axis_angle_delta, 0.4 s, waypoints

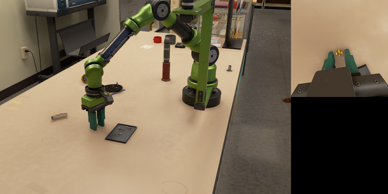R 321 378 13, 1 0 -100, -34 -94 0, 28. Camera -180 1260 576, 30 -86 -41, -94 -33 0

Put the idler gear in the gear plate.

position: 0.0 0.0 0.0; gripper: 0.9
